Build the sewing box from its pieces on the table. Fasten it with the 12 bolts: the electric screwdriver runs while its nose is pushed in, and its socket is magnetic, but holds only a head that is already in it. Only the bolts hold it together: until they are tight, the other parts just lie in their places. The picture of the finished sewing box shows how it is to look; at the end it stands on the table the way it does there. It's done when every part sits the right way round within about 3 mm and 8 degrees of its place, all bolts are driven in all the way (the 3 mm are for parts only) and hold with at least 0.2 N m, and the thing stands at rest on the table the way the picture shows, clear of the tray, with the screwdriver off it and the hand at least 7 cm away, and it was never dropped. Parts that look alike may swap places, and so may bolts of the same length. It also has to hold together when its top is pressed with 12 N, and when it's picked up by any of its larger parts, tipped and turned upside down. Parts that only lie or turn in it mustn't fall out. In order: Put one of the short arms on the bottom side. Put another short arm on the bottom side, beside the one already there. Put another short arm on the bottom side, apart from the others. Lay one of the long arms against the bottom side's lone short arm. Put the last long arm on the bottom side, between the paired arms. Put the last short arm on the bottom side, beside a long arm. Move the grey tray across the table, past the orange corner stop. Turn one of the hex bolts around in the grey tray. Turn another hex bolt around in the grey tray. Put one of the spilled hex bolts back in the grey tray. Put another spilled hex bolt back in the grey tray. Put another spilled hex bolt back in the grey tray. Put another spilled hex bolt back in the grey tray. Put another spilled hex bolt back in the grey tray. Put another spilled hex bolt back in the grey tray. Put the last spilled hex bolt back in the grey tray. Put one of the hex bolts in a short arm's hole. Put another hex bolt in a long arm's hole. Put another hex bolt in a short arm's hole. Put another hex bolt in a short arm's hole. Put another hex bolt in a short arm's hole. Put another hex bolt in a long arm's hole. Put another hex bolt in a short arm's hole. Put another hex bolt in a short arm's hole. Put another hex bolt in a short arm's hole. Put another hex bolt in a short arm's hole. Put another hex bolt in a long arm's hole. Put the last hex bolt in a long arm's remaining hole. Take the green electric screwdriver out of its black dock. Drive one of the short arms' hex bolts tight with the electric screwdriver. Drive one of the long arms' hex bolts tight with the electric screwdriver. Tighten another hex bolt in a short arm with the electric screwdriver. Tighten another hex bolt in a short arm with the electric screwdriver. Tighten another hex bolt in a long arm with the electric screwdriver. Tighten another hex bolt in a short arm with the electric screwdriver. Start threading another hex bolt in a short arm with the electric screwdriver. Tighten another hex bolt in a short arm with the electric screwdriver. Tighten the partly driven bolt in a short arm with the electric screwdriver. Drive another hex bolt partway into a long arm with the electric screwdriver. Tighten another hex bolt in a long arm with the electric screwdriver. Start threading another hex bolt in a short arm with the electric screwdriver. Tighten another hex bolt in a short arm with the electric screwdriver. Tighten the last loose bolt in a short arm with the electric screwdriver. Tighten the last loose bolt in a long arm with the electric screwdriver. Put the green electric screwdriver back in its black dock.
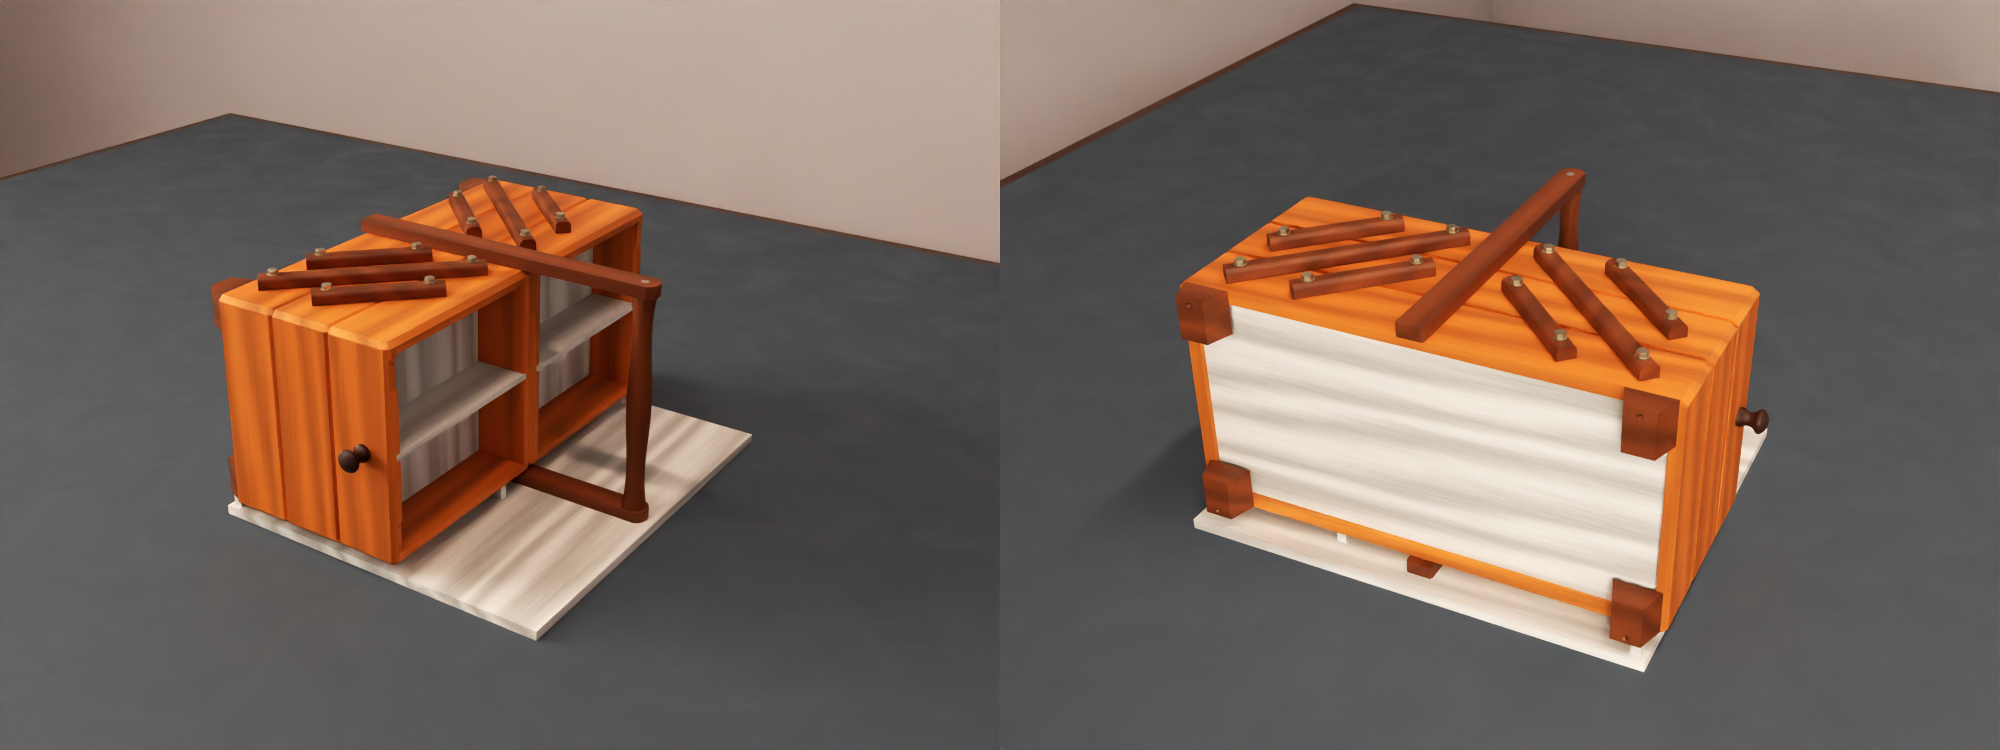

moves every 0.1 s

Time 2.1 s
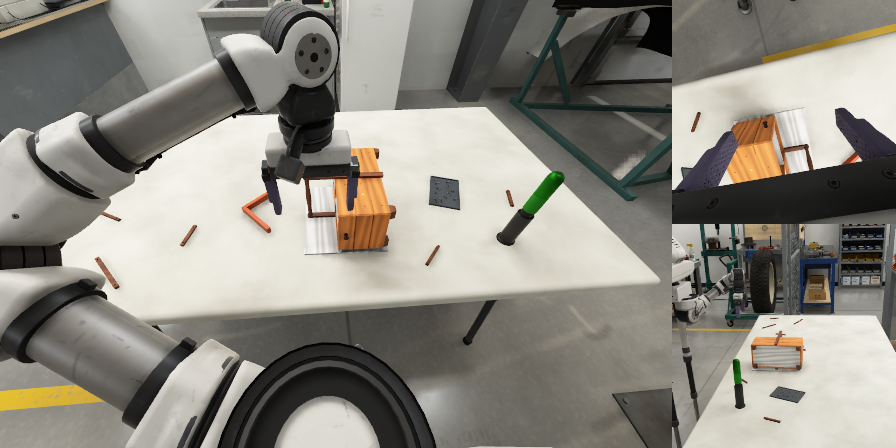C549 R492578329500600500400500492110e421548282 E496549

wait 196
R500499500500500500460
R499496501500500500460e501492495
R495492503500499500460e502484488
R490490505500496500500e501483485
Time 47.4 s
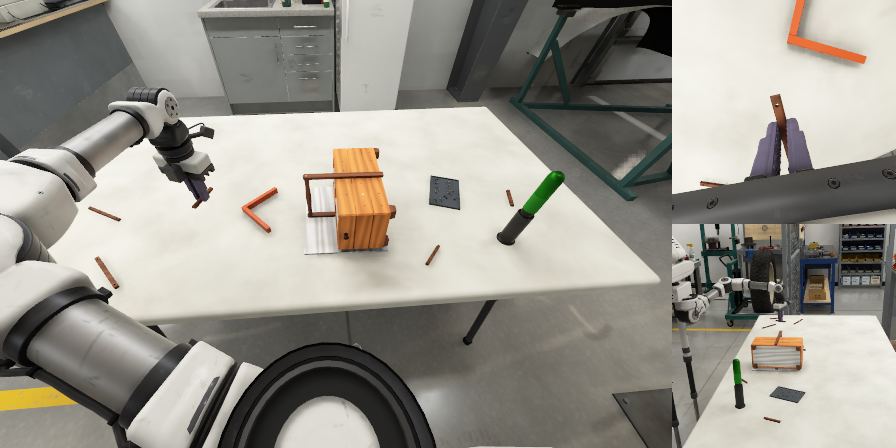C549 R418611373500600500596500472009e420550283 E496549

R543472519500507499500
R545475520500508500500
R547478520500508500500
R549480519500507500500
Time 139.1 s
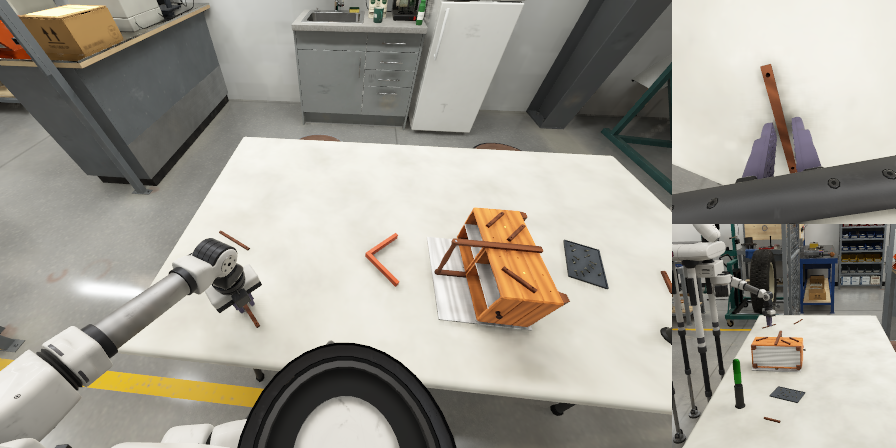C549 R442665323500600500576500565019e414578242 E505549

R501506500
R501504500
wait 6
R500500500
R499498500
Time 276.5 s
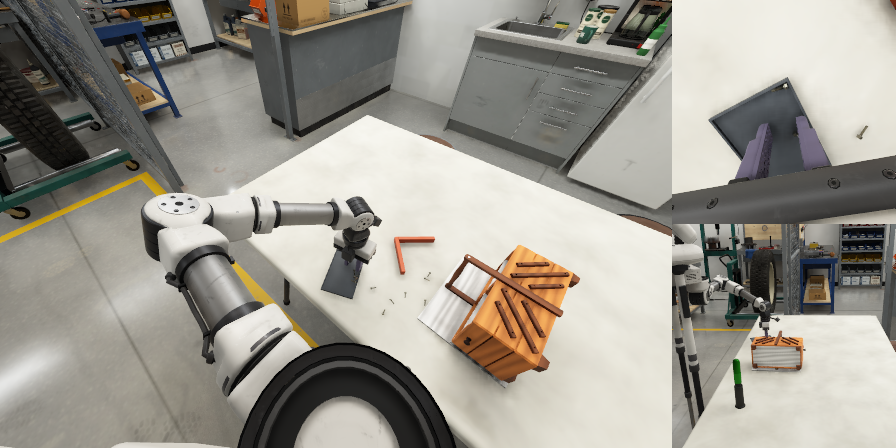C549 R514669357501600500584499446028e441576316 E505549

R496499504
R496500505
R496501504
R496501504
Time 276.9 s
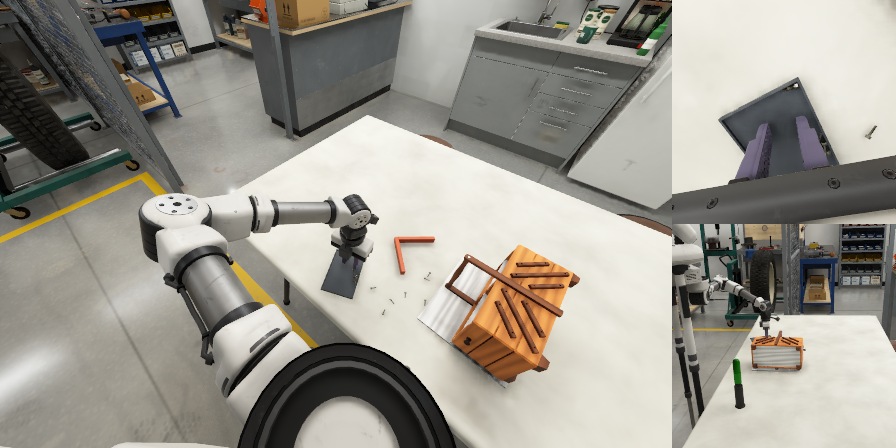C549 R513669359501600500584500446028e441575316 E505549

R496500504
R496500504
R496500504
R496500504
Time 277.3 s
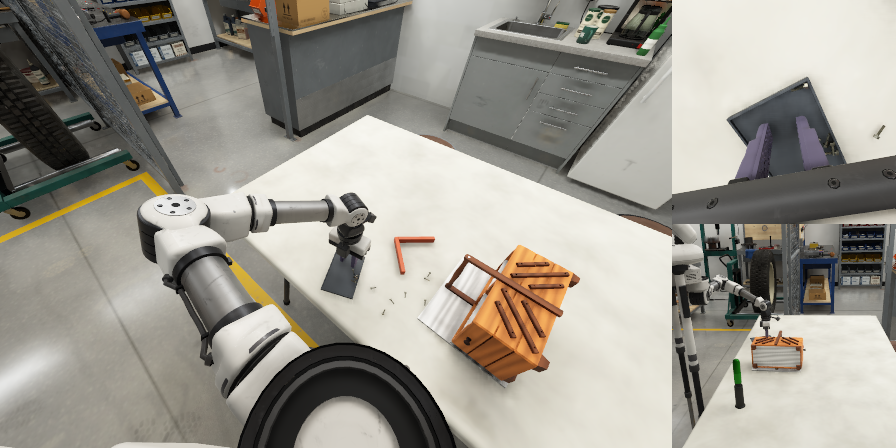C549 R511669360501600500584500446028e440575316 E505549

R496499504
R498499502
R501498500
R502495499
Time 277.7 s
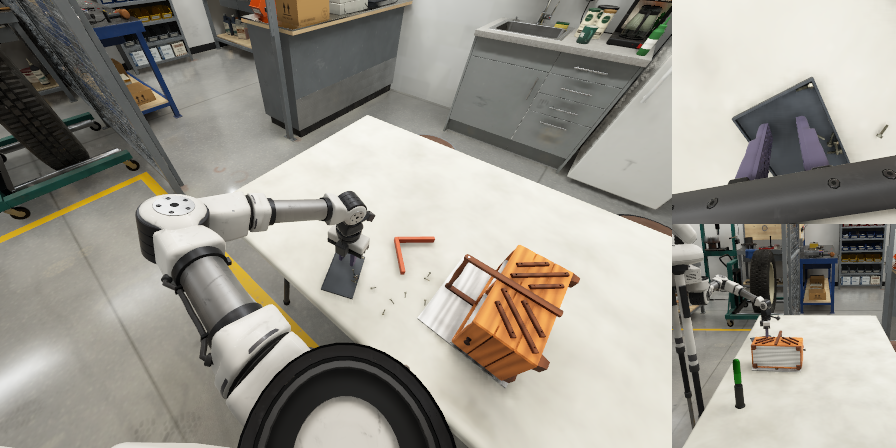C549 R510668361501600500584499446028e440575315 E505549

R501492499
R500494498
R501497495500498500500
R503499490500495500500
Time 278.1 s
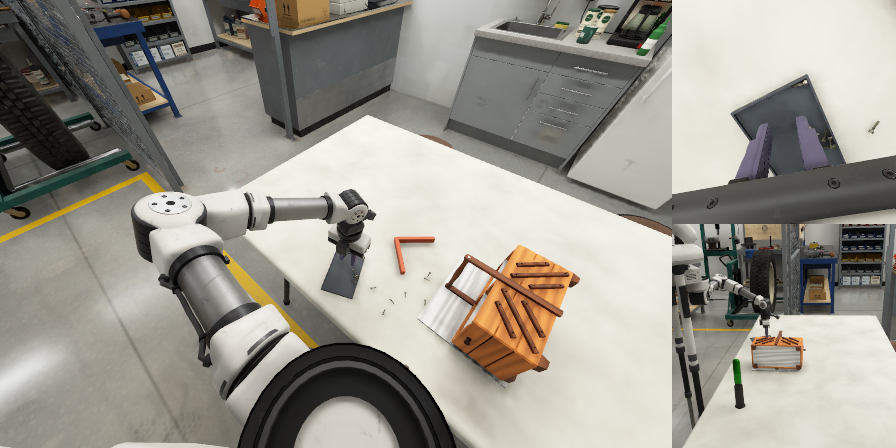C549 R511666360501600500585500447028e440574315 E505549

R504499486500491500500
R505499483500489500500
R506500481500487500500
R507501482500488500500
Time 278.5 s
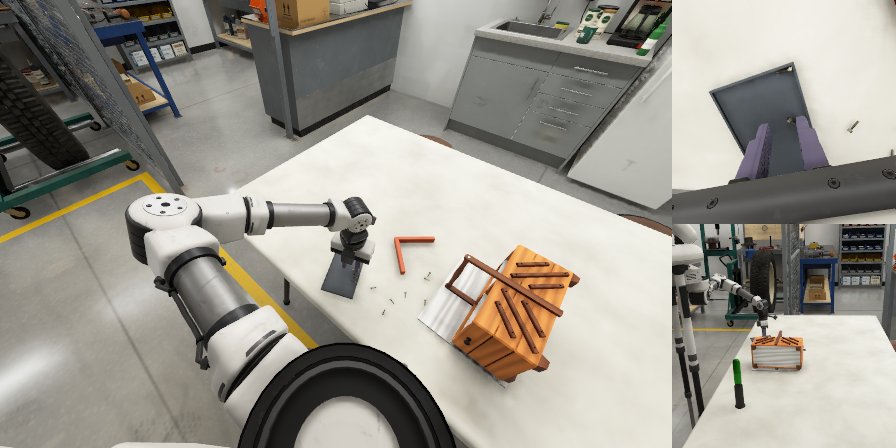C549 R513666353501600500592500460028e439573314 E505549

R506502484500490500500
R504502488500494500500
R502503492
R501504496e499506499
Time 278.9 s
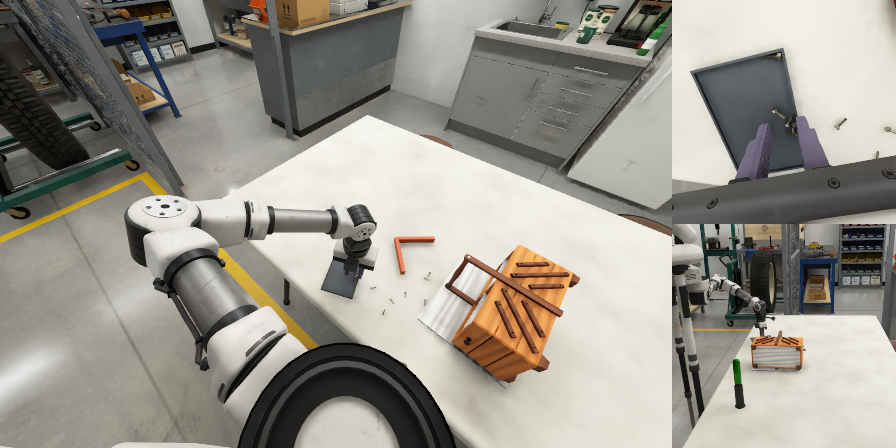C549 R515667348500600501595500469028e438574313 E505549

R501505498
R501505499
R500504500
R498503501
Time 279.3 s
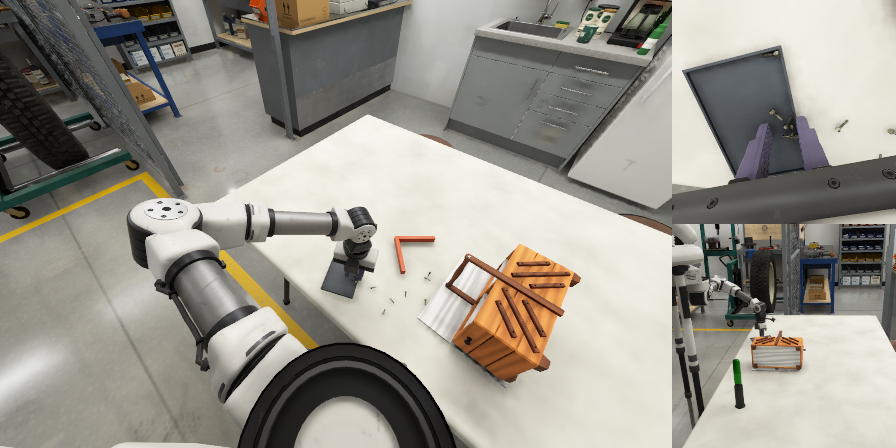C549 R515668348500600501595500469028e438575313 E505549

R496501501
R494500502
R493500502
R493500502
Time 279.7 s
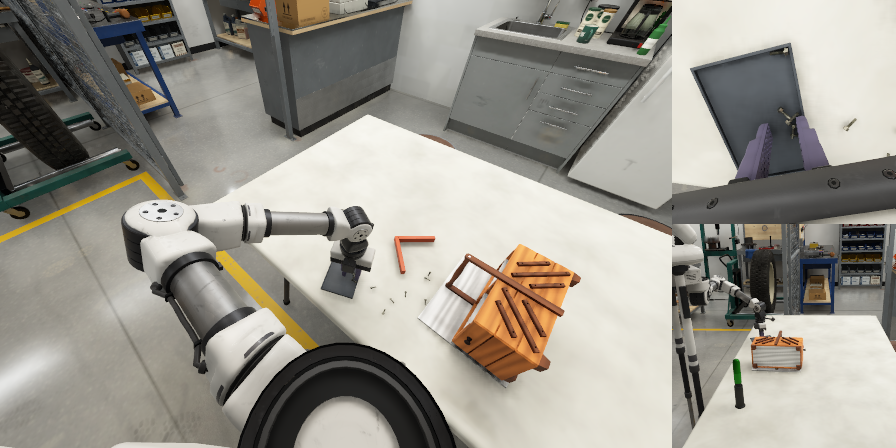C549 R512668348501600501595500469028e437575312 E505549

R494500502
R495499502
R495500502
R494500502
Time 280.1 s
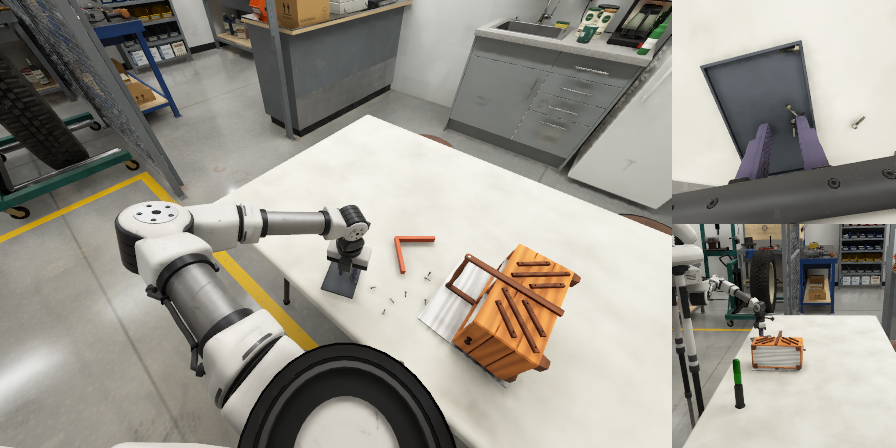C549 R510668349501600501595500469028e436575311 E505549

R494500501
hold
R501498500
R502494500
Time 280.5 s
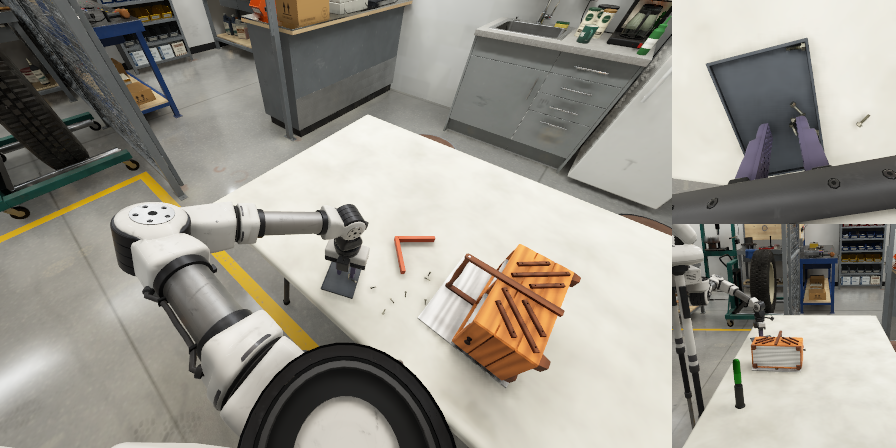C549 R509668349501600500595500469028e435574310 E505549

R501491500500500500532
R500492501
R500492501
R501490502
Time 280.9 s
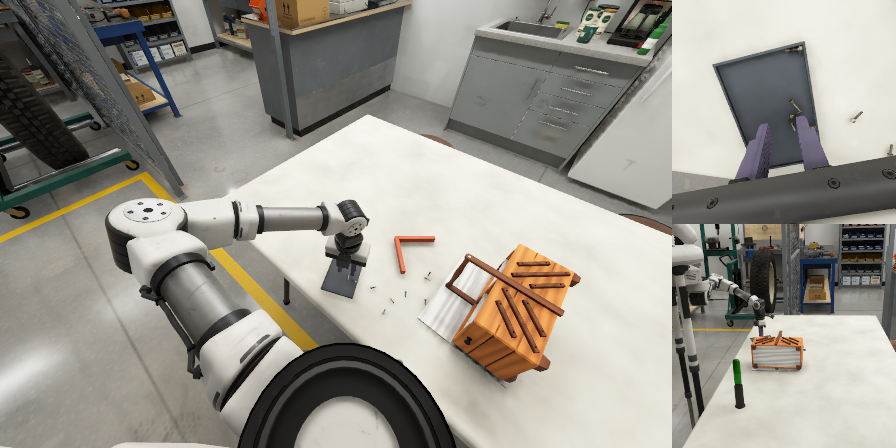C549 R509664350501600501595500469035e435572310 E505549

R502486503
R502488504
R501492502
R500496501
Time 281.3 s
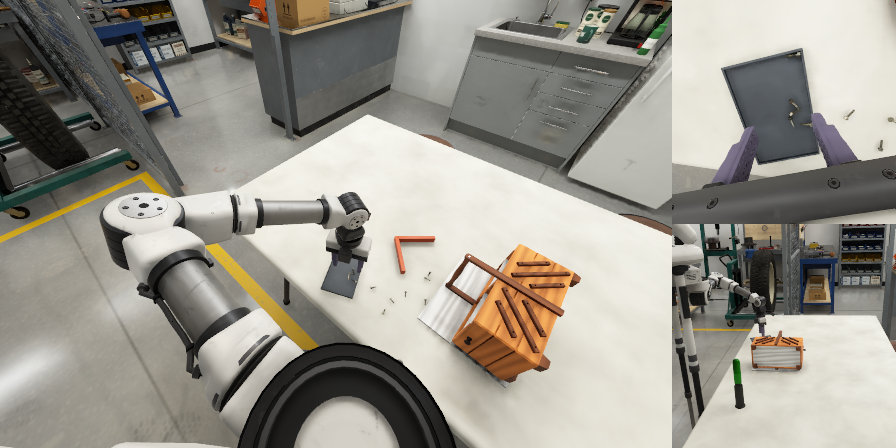C549 R510660351501600501595500469060e435570310 E505549

hold
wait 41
R501499500500499500497
R501498499500498500500
R501498498500495500500
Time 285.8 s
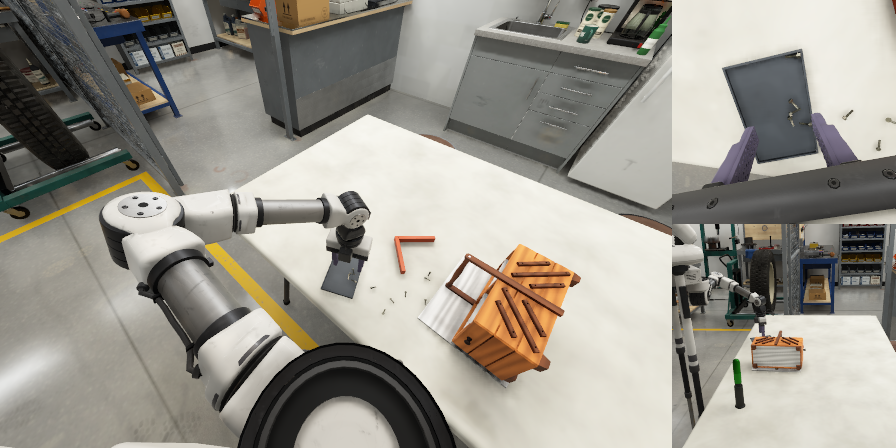C549 R510659351501600501595500470060e435569310 E505549

R501499498500492500500
R503499497500489500497
R504499496500486500500
R504499495500483500497
